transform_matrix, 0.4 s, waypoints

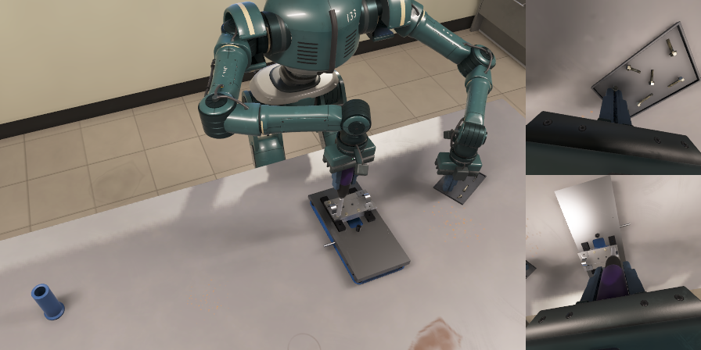R 473 -108 203, 0 0 -100, 1 -100 0, 35. L 463 264 15, 0 -1 -100, 41 91 -1, 3. Base. Camera 1119 -559 1091, -62 23 -75, 35 94 0
right matrix: 1.000 0.012 0.005 0.473 0.012 -1.000 0.003 -0.108 0.005 -0.003 -1.000 0.203; gripper: 0.035
left matrix: -0.911 0.412 0.002 0.463 0.412 0.911 -0.007 0.264 -0.005 -0.005 -1.000 0.015; gripper: 0.003
base: 0.000 0.000 0.000

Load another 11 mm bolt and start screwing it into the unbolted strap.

right matrix: 1.000 0.012 0.001 0.472 0.012 -1.000 0.002 -0.108 0.001 -0.002 -1.000 0.196; gripper: 0.000
left matrix: -0.911 0.413 -0.001 0.463 0.413 0.911 -0.006 0.264 -0.002 -0.006 -1.000 0.014; gripper: 0.000
